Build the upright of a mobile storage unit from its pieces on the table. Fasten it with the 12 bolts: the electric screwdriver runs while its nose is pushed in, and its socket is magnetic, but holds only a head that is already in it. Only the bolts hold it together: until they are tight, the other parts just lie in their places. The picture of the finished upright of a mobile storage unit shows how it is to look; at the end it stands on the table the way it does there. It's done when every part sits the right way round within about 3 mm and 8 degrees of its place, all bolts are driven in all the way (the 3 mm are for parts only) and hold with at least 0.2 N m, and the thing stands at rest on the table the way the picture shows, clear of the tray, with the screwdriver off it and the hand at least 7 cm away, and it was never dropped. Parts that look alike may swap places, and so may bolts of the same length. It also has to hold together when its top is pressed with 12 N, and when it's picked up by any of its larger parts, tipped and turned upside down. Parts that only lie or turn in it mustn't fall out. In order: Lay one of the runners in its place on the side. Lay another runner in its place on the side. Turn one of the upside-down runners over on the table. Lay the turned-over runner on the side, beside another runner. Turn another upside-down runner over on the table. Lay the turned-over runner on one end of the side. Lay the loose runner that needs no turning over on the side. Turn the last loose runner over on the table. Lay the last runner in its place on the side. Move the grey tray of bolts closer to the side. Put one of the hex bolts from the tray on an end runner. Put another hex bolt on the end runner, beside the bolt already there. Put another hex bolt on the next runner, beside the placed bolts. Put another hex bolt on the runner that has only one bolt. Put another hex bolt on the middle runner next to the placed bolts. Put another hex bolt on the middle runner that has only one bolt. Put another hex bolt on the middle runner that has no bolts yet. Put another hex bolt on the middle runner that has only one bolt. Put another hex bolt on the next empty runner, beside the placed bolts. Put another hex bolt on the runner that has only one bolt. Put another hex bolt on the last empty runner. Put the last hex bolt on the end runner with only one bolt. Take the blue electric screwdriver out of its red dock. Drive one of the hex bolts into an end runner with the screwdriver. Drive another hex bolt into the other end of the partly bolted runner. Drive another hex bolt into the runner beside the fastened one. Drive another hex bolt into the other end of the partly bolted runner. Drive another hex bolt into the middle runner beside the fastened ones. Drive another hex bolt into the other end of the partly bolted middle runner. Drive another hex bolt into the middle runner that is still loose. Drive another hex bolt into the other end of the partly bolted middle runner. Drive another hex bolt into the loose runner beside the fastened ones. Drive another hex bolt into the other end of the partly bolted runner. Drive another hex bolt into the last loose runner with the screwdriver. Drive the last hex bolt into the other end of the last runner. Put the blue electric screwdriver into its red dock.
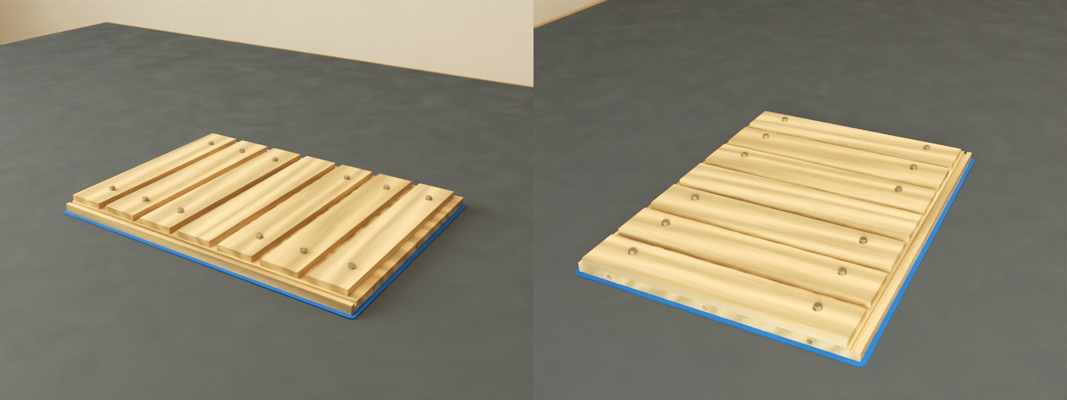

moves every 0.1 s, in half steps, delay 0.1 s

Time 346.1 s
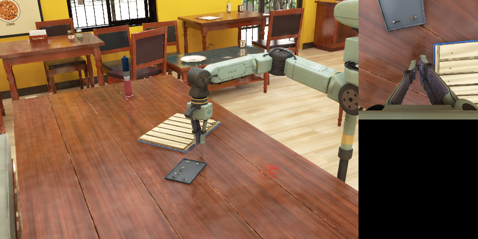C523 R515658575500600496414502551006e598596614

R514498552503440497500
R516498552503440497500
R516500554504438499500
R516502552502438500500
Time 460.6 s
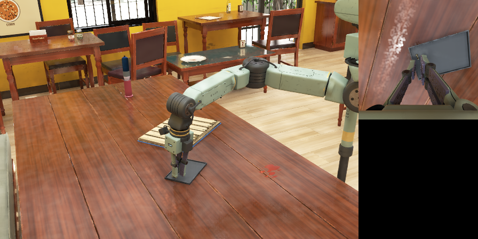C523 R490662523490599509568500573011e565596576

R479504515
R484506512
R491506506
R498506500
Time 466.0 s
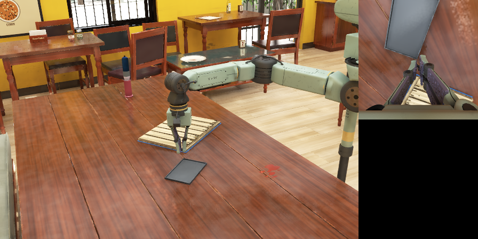C523 R496658558502600498400502500006e577598596

R507500529502438500500
R507500531504436499500
R507500531504436499500
R509502529504438499500
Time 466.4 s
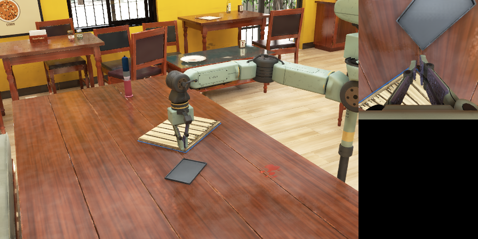C523 R497658565503600501411503454006e579598598

R509502531502438502500
R508504527502444502500
R505508521502454502500
R503510514502470500500
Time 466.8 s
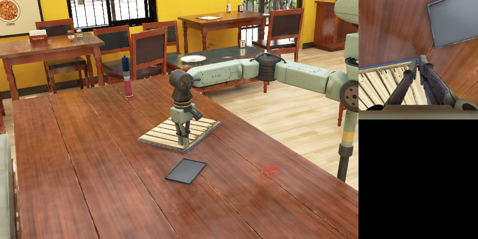C523 R499659571501600505437504422006e583598602

R502510508500486500500
R501506504500494500500
hold
hold
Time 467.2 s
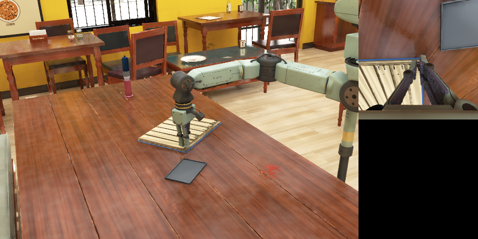C523 R499660572501600505443504418006e583599602

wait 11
R502502500
R502508500
R500512500500502500500
R500512502
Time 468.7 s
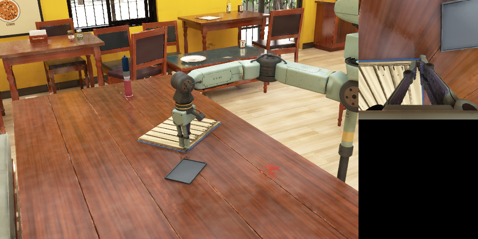C523 R500661572501600505443504418006e583599603

R500510502
R498506500
hold
R498502500
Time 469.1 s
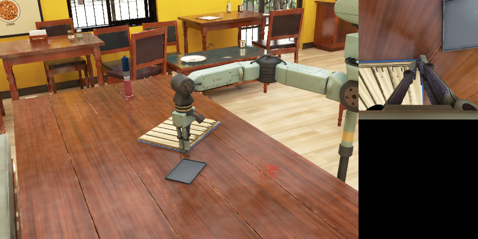C523 R499663572501600505442504418006e583600602

hold
R498502500
R498500500
R498500502
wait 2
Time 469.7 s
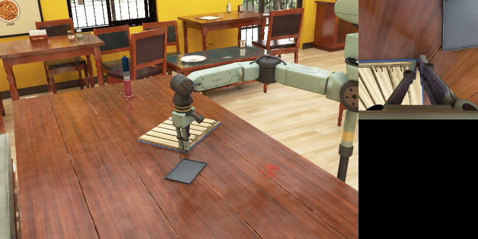C523 R499663572501600505442504418006e583600602

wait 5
R498500500500500502515
R498500500500500502505
hold
hold
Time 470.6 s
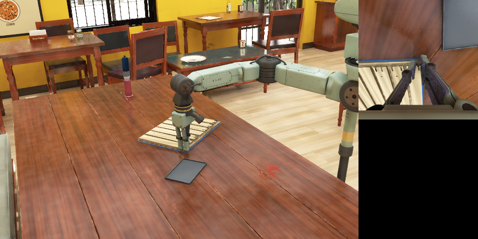C523 R499663572500600505442504418011e583600603

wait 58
R500498500
R500496500
R500490500
R500482500
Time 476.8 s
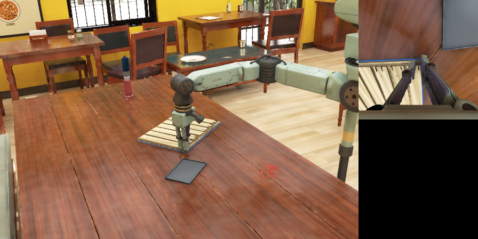C523 R499662572500600505442504418011e583600602

R498474500
R500470500
R500470498
R500476498
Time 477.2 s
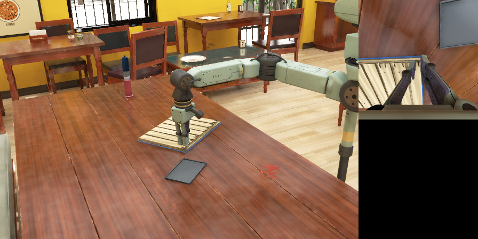C523 R499657572500600505442504418011e583597602

R500484498
hold
hold
hold
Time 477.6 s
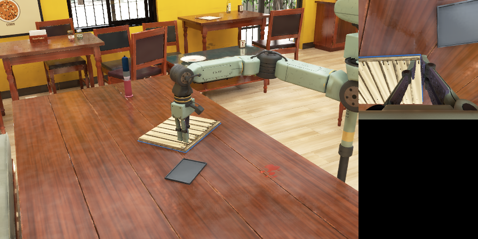C523 R499654572500600505442504418011e583596602

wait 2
B500498500
B499496500
B497492500
B496489500
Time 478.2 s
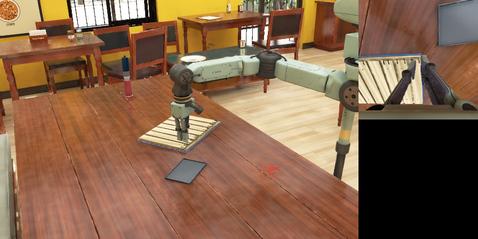C523 R498654574500600505442504418011e583596604

B496486500
B495483500
R500500500 B494480500
B493477501
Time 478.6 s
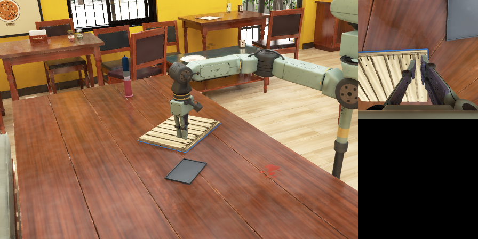C523 R498654581500600505442504418011e582596611

B493474501
B492471500
B491470500
B490468500
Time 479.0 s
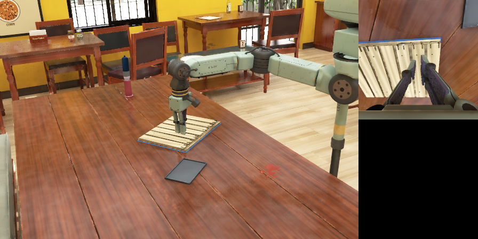C523 R496654594500600505442504418011e580596624

B490465501
B489462500
B489461500
B488459500
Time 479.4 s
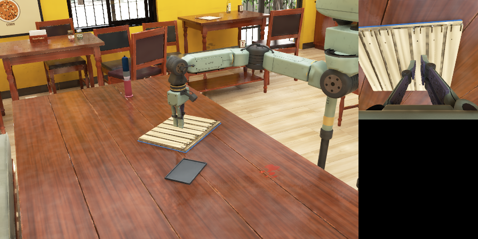C523 R494654610500600505443504418011e578596640

B487458501
B487458501
B488457501
B487456500
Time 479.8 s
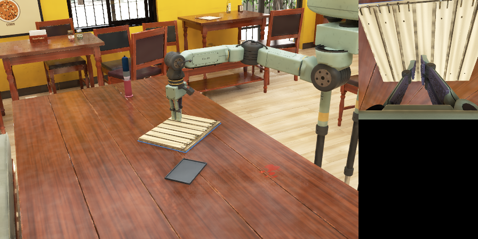C523 R491654629500600505443504418011e575596660

B487456500
B487456500
B487455501
B487456501
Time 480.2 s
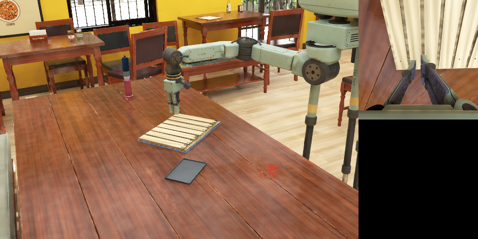C523 R489654649500600505443504418011e573596680

B487456500
B487456500
B487457500
B488459501
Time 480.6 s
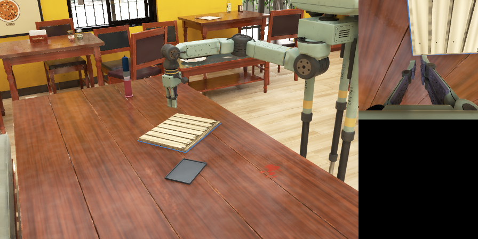C523 R486654669500600505443504418011e570596700

B489461501
B489462500
B489463500
B490466500
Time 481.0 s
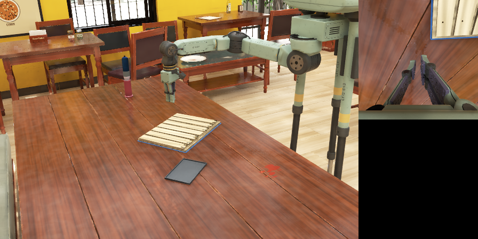C523 R484654684500600505443504418011e568596713

B490468501
B491470501
B492472500
B493475500
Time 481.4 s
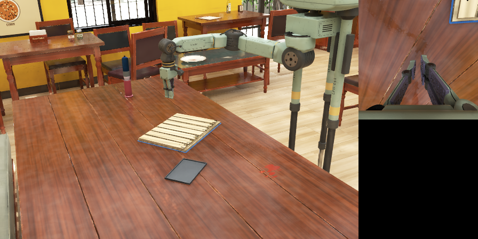C523 R482654700500600505443504418011e566596730

B493478500
B494481500
B495484500
B496487500
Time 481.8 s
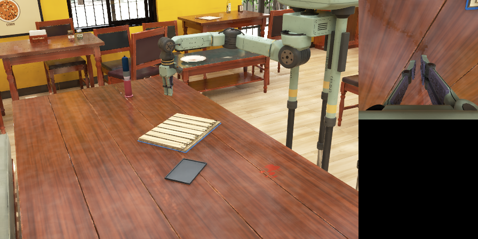C523 R481654709500600505443504418011e565596739

B497490500
B498493500
B499496500
hold
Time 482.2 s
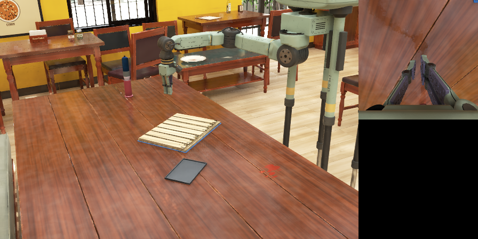C523 R480654712500600505443504418011e564596743

hold
hold
hold
hold
hold
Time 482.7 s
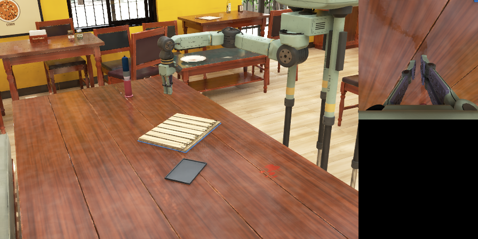C523 R480654712500600505443504418011e564596743

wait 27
R500500500500502500500
R498498502500508500500
R497496505500516498540
R495496505498528498540
R492494508498538498540
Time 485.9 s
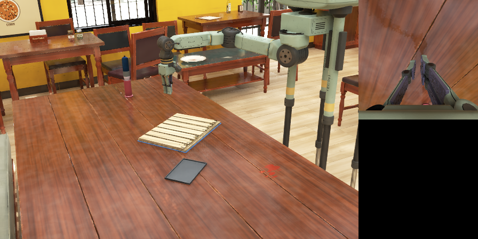C523 R480653713501600504436504423017e564595742

R490490510498546498540
R490490510498550498539
R491490512495552497500
R491490512495554497500
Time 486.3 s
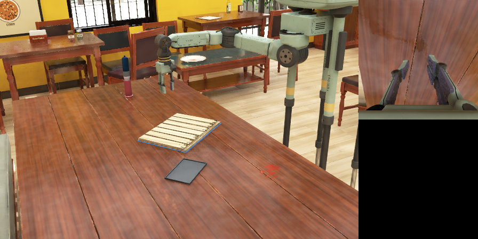C523 R478651715503600501413503450053e562595740

R490490510496554499500
R488490511496552501500
R489488513494552499500
R489488513492552500500
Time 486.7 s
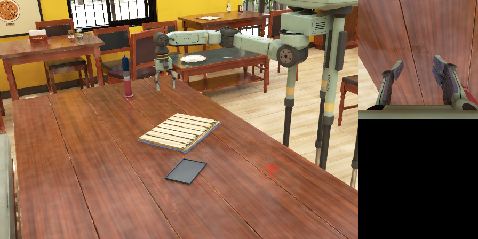C523 R476649717504600496401503484070e561594740

R488488511490552502500
R486490511490550502500
R485488514490550502500
R485488514489550505500
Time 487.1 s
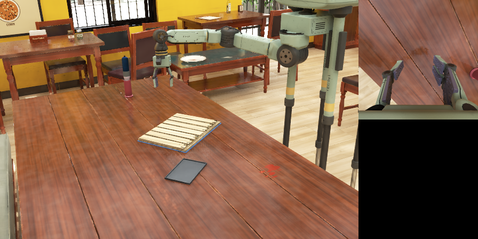C523 R473646720500599487404503528070e562594740

R485486516487552507500
R485486514488552509500
R483488516488550511500
R483486514487548513500
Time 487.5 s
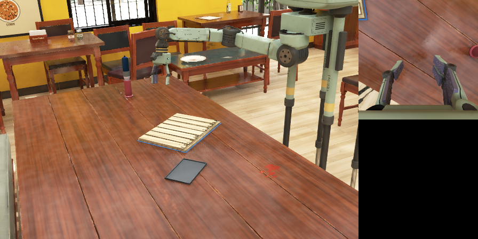C523 R470644723490598481419503558070e565595744

R484484518486548518500
R482484519486548520500
R482482519486546522500
R482482519489544525500
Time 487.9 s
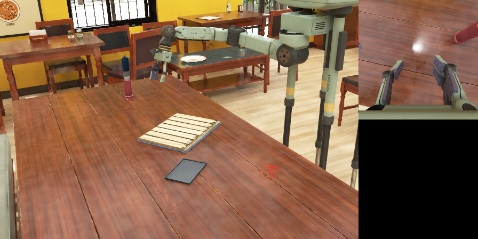C523 R465640727468592479449502586070e575596752

R480482521490542529500
R478482521491540533500
R479482523492538537500
R479480523492534539500
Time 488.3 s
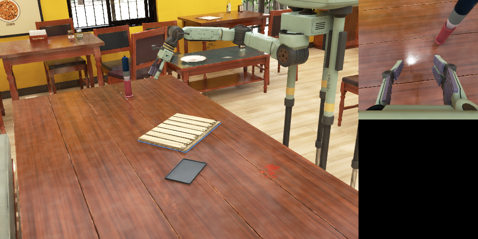C523 R461636732442580487478500598070e585597759

R479480523495530540500e540522522
R477480524498526544500
R477478524500522547500
R476480522501518549500
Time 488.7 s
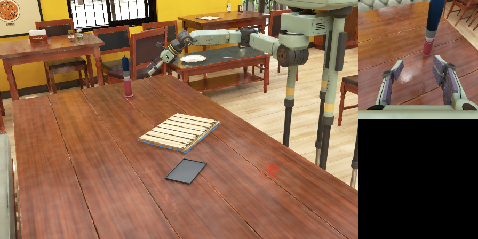C523 R456631737418558500500500600070e593603763

R474486520502516545500
R470494519503512540500
R470502513503508532500
R473508508503504524500
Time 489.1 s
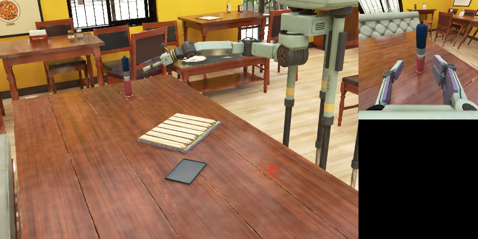C523 R450629741405530509509500600070e594622762

R479508505503502514500
R486508503502502508500
hold
R498502500
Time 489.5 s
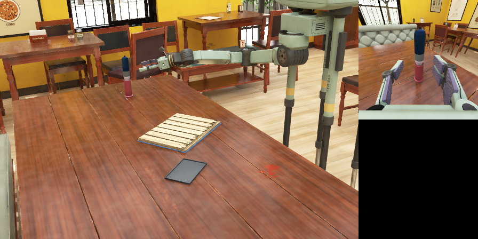C523 R446630741403521510511499599070e592629760

hold
hold
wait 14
R496502501
R488502503500500500486
